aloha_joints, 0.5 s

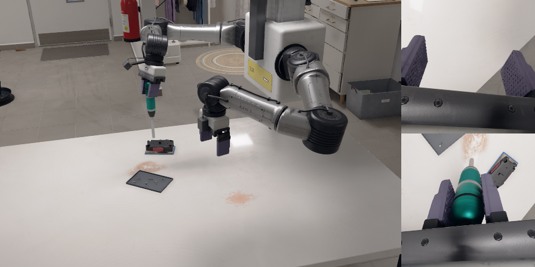R joints 92 26 -84 107 81 -89 -120, 507 -37 315, 24 10 -97, 36 -93 -1, 32. L joints 73 71 -66 126 90 -99 62, 399 342 276, 0 0 -100, -14 99 0, 94. Torso joints 327. Base. Camera 828 1481 948, -28 -84 -46, -94 33 -2
[1.280, 1.245, -1.158, 2.198, 1.576, -1.733, 1.077, 1.00, 1.614, 0.452, -1.462, 1.873, 1.420, -1.550, -2.090, 0.34, 0.327, 0.000, 0.000, 0.000]

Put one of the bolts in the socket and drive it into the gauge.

[1.280, 1.245, -1.158, 2.200, 1.574, -1.732, 1.079, 1.00, 1.616, 0.452, -1.461, 1.872, 1.422, -1.552, -2.091, 0.00, 0.328, 0.007, 0.072, -0.246]
